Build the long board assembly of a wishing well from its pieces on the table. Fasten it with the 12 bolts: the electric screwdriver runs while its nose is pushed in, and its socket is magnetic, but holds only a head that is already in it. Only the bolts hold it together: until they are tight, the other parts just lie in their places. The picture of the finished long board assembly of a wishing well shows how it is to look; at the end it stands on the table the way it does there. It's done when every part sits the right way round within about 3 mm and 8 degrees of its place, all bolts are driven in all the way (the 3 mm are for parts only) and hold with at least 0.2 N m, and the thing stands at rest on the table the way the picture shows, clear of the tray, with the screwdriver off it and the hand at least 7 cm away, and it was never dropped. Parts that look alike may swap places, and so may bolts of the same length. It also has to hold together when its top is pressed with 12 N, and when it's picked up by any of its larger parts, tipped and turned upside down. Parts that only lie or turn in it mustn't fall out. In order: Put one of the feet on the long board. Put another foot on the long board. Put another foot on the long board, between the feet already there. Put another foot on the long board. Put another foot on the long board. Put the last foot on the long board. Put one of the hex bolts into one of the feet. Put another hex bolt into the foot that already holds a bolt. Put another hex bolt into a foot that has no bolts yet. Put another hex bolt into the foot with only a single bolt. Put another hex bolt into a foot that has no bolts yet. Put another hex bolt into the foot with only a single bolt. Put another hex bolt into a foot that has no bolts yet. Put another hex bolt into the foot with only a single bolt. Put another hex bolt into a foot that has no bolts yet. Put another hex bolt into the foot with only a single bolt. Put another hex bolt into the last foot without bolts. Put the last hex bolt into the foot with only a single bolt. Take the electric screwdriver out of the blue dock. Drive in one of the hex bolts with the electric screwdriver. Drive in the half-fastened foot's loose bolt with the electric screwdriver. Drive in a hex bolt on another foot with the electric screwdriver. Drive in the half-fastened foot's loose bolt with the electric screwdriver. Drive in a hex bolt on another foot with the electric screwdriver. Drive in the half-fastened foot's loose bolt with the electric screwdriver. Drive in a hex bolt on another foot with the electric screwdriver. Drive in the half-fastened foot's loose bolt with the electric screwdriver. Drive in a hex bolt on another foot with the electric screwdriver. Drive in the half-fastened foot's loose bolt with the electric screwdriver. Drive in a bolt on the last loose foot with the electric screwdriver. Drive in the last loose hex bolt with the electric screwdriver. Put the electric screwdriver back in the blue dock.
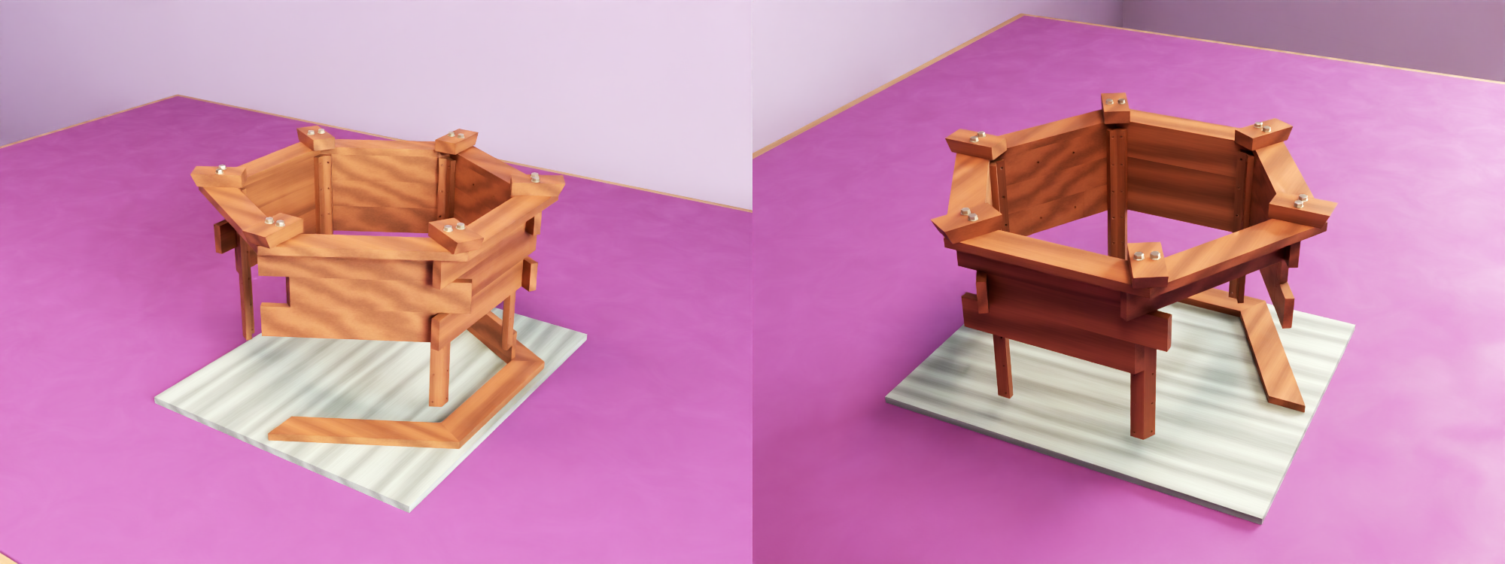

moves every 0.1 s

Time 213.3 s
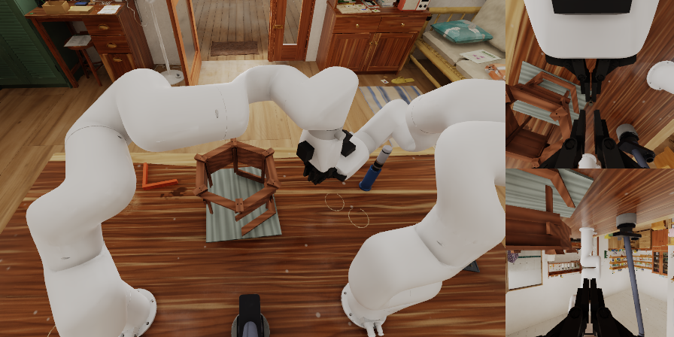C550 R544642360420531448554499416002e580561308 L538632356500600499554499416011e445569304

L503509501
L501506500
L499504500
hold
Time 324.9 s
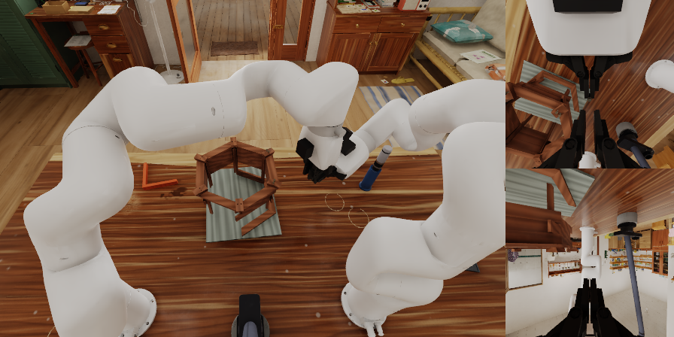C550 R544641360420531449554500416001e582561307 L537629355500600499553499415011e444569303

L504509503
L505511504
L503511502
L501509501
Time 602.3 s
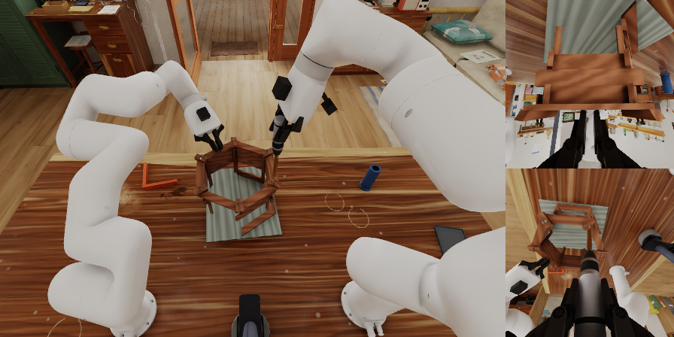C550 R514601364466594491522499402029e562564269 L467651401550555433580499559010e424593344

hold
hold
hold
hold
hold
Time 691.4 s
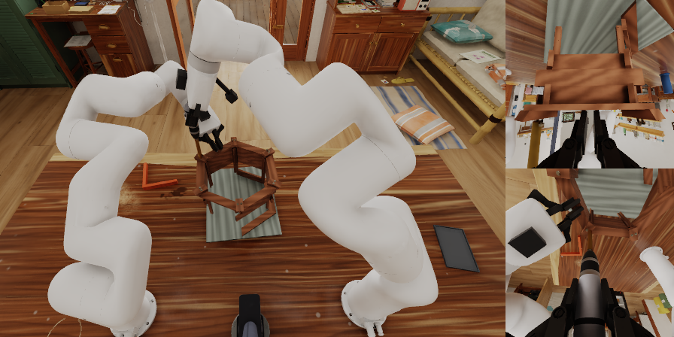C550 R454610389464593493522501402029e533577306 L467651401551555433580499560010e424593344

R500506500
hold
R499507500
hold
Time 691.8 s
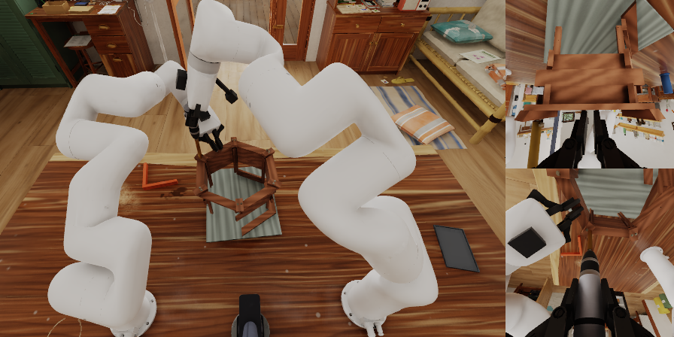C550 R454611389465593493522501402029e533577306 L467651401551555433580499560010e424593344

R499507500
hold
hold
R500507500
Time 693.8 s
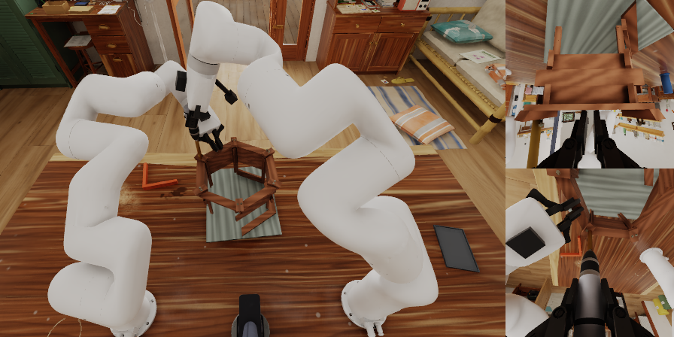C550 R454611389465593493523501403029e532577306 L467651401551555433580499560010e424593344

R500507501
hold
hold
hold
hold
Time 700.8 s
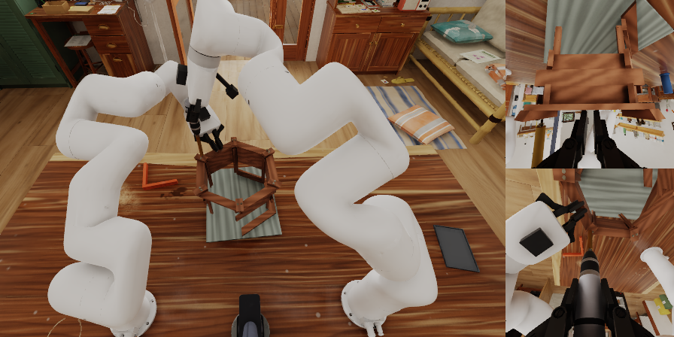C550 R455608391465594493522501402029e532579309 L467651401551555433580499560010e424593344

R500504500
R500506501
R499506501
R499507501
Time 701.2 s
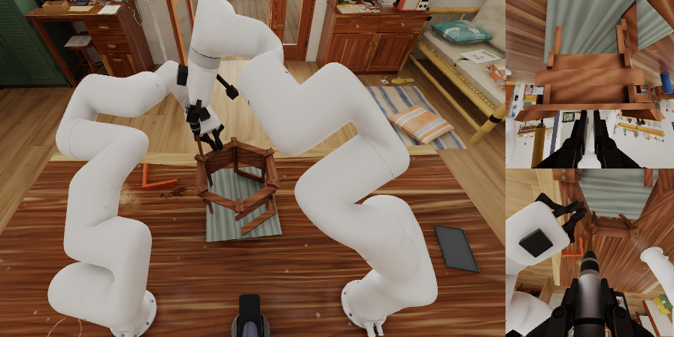C550 R455609391465593493522501402029e532579309 L467651401551555433580499560010e424593344

R500507500
R499505500
R499506500
hold
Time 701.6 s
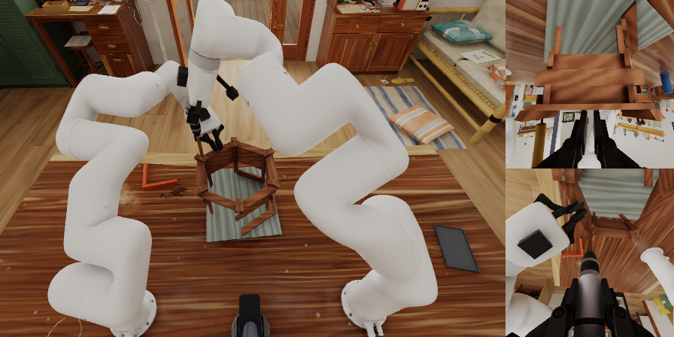C550 R455610391465594493522501402029e532579309 L467651401551555433580499560010e424593344

hold
hold
R499506500
hold
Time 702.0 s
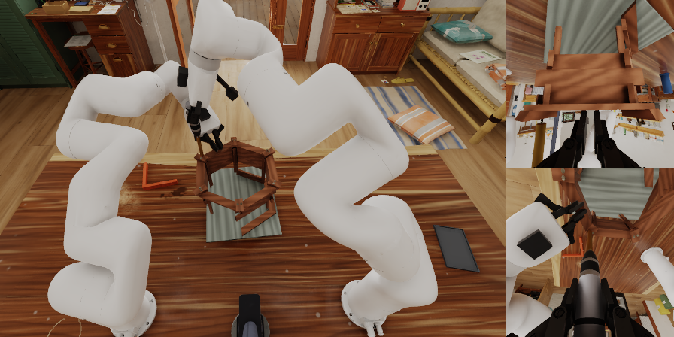C550 R455610391465594493522501402029e532579309 L467651401551555433580499560010e424593344

hold
hold
hold
R499506500e502497498
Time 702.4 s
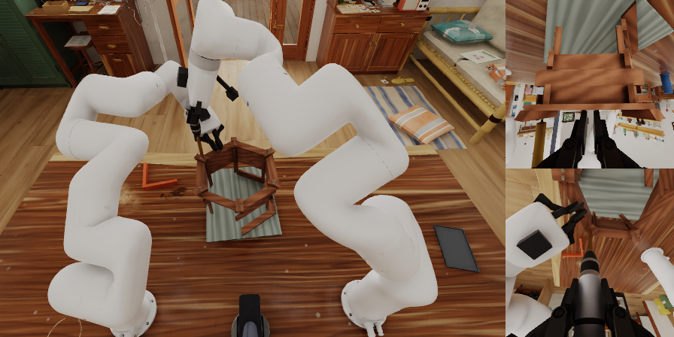C550 R455610391466594493522501402029e532579309 L467651401551555433580499560010e424593344

hold
hold
hold
hold
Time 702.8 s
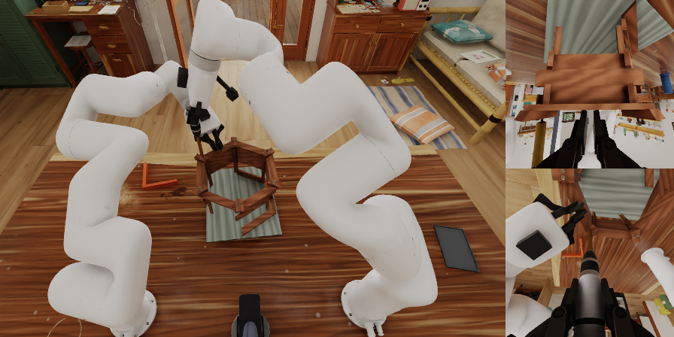C550 R455610391466594493522501402029e532578309 L467651401551555433580499560010e424593344

hold
hold
hold
R499506500
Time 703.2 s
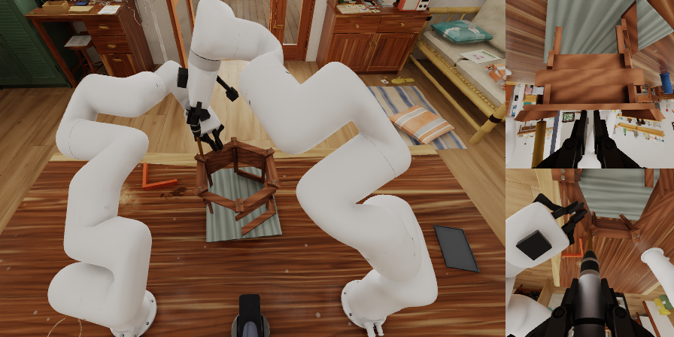C550 R455610391466594493522501402029e532578309 L467651401551555433580499560010e424593344

hold
hold
hold
hold
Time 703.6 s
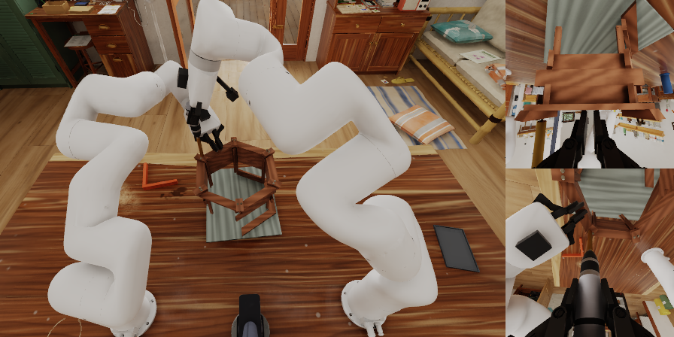C550 R455611391466594493522501402029e532578309 L467651401551555433580499560010e424593344

R499506500
hold
hold
hold
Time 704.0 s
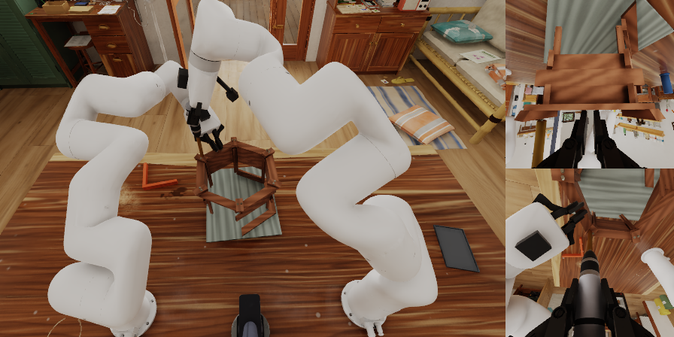C550 R455611391466594493522501402029e532578309 L467651401551555433580499560010e424593344

hold
hold
R499506500
hold
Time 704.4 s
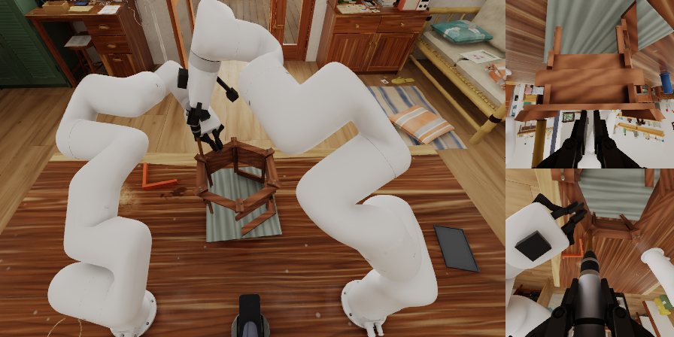C550 R455611391466594493522501402029e532578309 L467651401551555433580499560010e424593344

hold
hold
hold
hold
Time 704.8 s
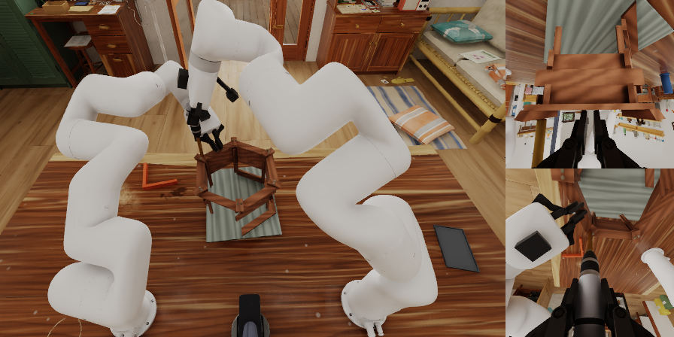C550 R455611391466594493522501402029e532578309 L467651401551555433580499560010e424593344

R499506500
hold
hold
hold
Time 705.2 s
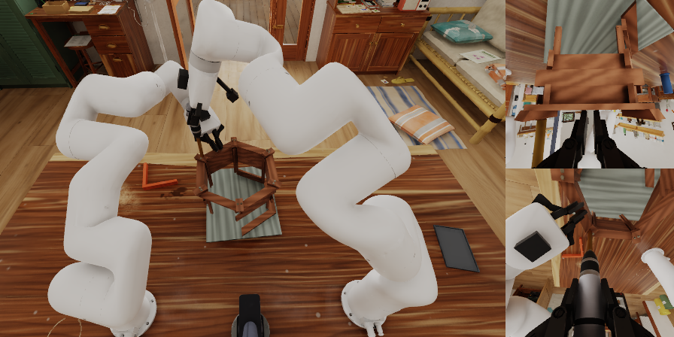C550 R455611391466594493522501402029e532578309 L467651401551555433580499560010e424593344

hold
hold
hold
hold
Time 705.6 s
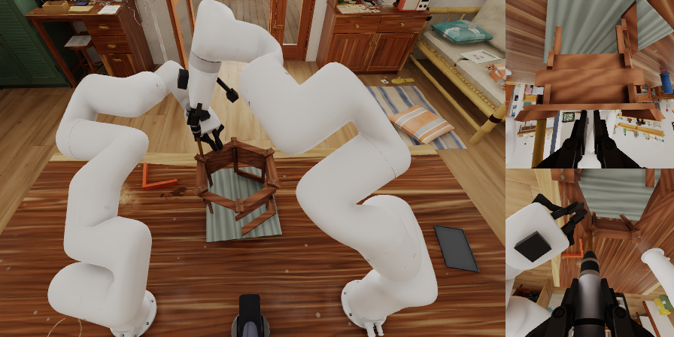C550 R455611391465594493522501402029e532578309 L467651401551555433580499560010e424593344

hold
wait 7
R499503500500497500500
R499500500500495500500
R500498500500494500500
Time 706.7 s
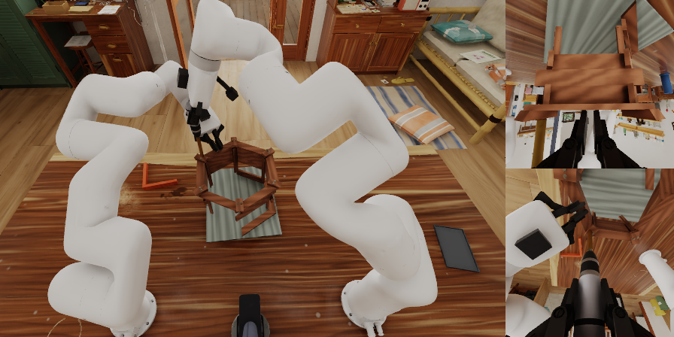C550 R455611391466594492526501403029e532579310 L467651401551555433580499560010e424593344

R500496500500495500500
R500492500
R500486500
R500481499
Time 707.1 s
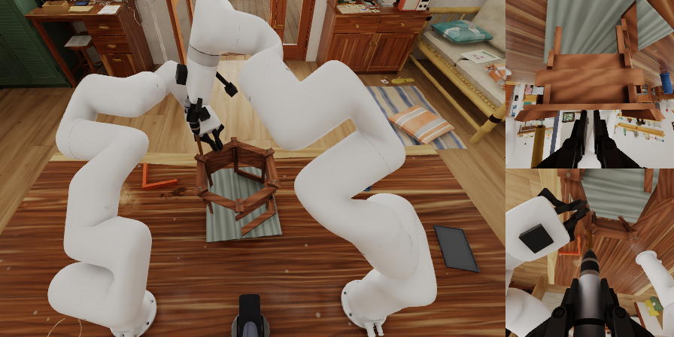C550 R455607391466594491529501404029e532580312 L467651401551555433580499560010e424593344

R500485500
R499490500
R502488502
R510483507500501500500
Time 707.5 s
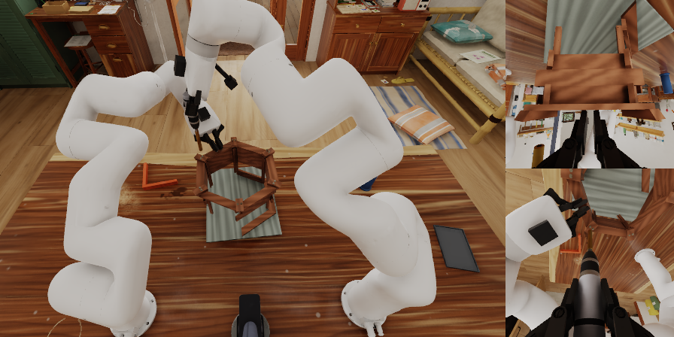C550 R455602392466594491529501404029e533581316 L467651401551554433580499560010e424593344

R519479514500502500500
R530479522500503501500
R537484527500503501500
R540492529500503500500
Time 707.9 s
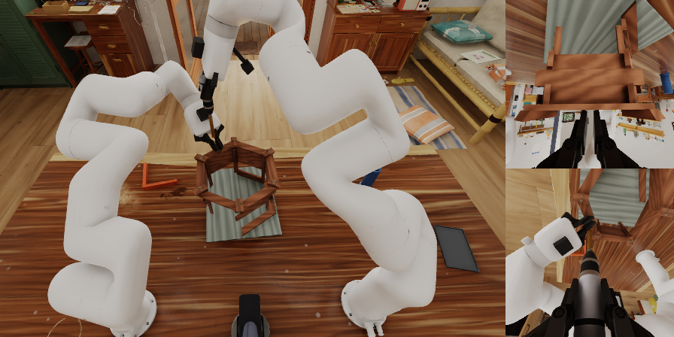C550 R467595401465594492525501403029e537581323 L467651401551555433580498560010e424593344

R540499528500503500500
R531510522499503500500
R522516516
R510515507500501500500
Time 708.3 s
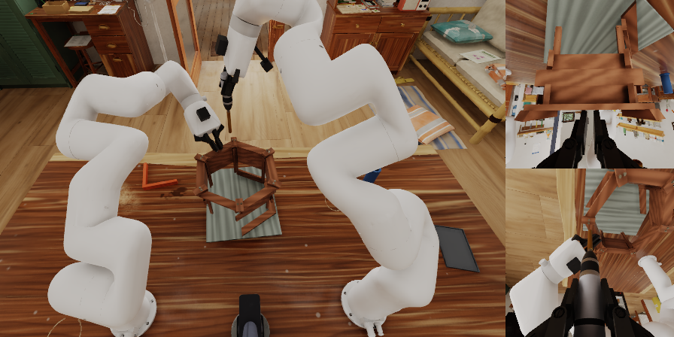C550 R479599409465593492522500403029e540580325 L467651401551554433580499560010e424593344

R505509503
R501502500
hold
hold
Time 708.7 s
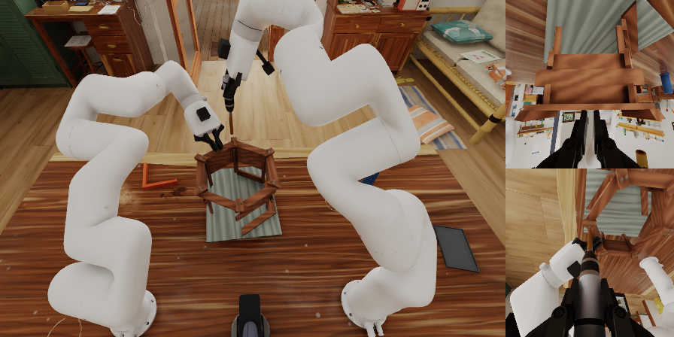C550 R480601409465593493521501402029e540579322 L467651401551554433580499560010e424593344

hold
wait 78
R500501500
R500503500
R501508501
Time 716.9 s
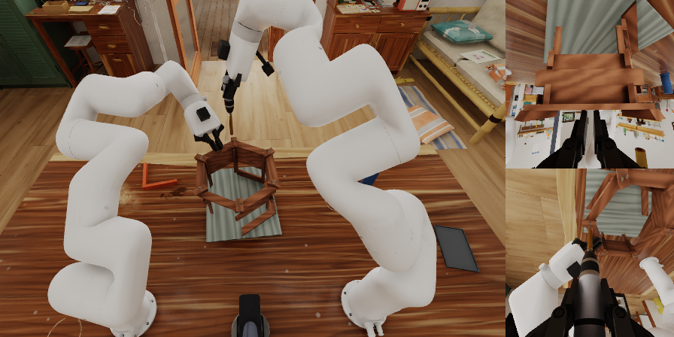C550 R479602409465593493522501402029e539579322 L467651401551554433580499560010e424593344

R501513501
R501515501
R500512500e500497494
R501508501
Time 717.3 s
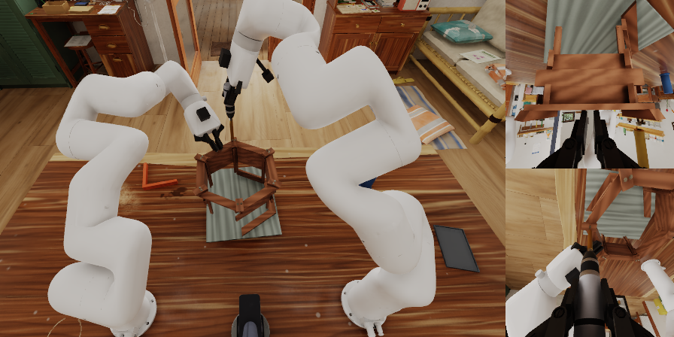C550 R480608410465593493522501402029e538578319 L467651401551554433580499560010e424593344

R501505501
R499503499
R500501500
hold
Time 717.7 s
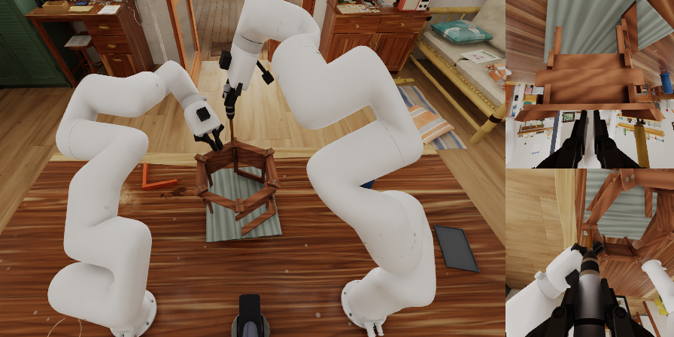C550 R480608410465593493521501402029e538578318 L467651401551555433580499560010e424593344

R500502500
hold
hold
hold
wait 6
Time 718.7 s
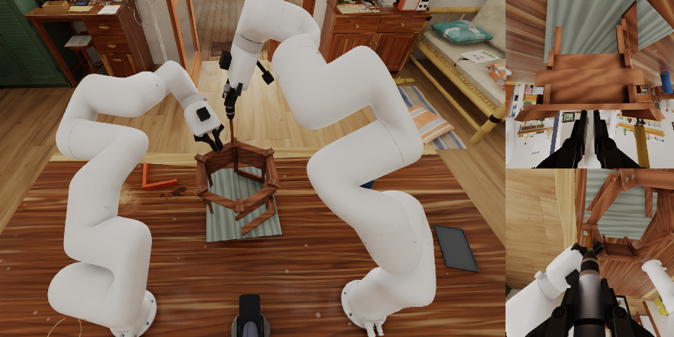C550 R480608410465593493521501402029e538578318 L467651401551555433580499560010e424593344

R500504500500500499500
R499505500
R499507500
R500507500
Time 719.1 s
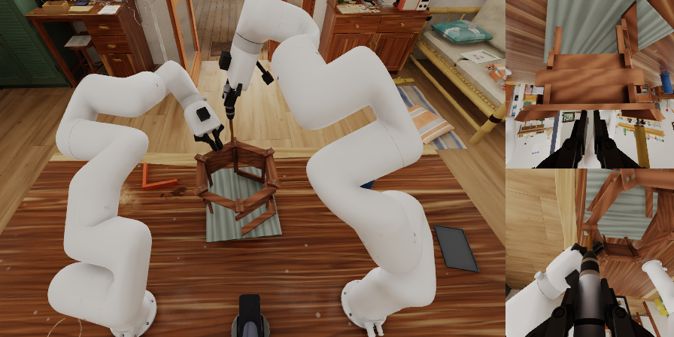C550 R479609410465593494522501402029e538578318 L467651401551555433580499560010e424593344

R500508500
R500508501
hold
R499506500
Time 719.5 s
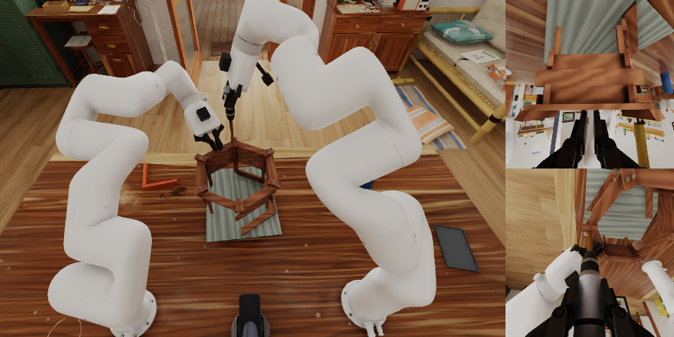C550 R479610410465593493522501402029e538578318 L467651401551555433580499560010e424593344

hold
R500506501
R500506501
R500507501
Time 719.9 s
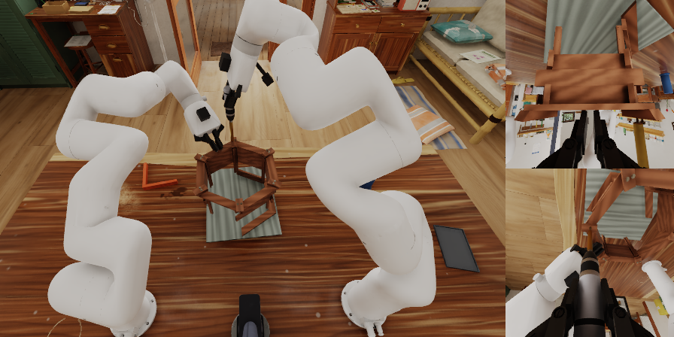C550 R479610410465593493522501402029e538578318 L467651401551555433580499560010e424593344

hold
hold
hold
hold
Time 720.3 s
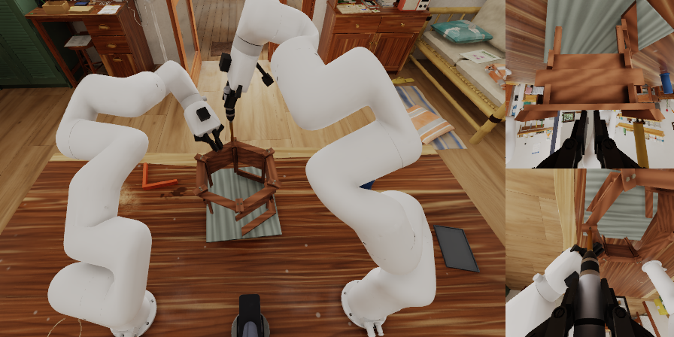C550 R479610410465593493522501402029e538578318 L467651401551555433580499560010e424593344

hold
hold
R500506501
hold
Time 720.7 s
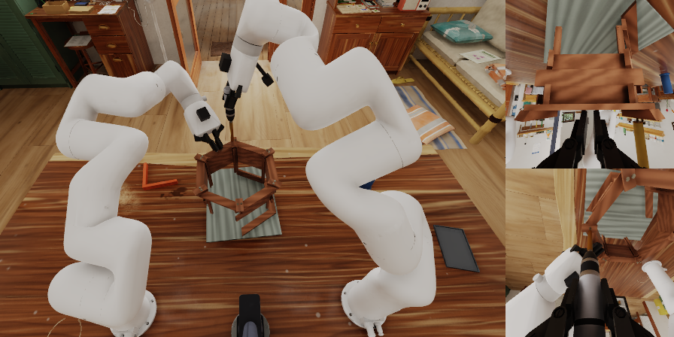C550 R479610410465593493522501402029e538578318 L467651401551555433580499560010e424593344

hold
hold
hold
R500506501
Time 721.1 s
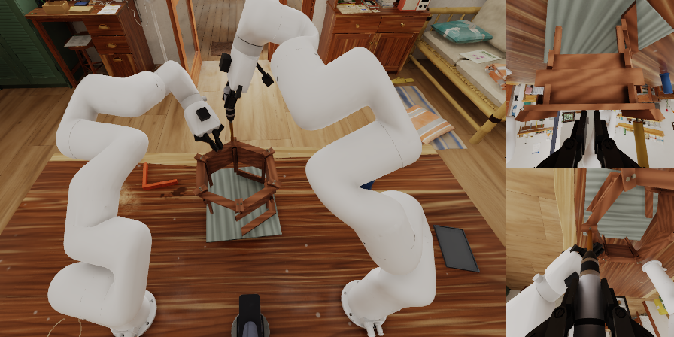C550 R480610410465593493522501402029e538578318 L467651401551555433580499560010e424593344

hold
R500507501
hold
hold
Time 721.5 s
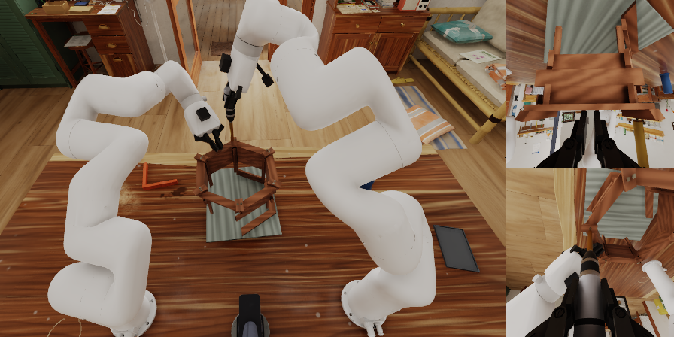C550 R480611410465593493522501402029e538578318 L467651401551555433580499560010e424593344

R500507500
hold
hold
hold
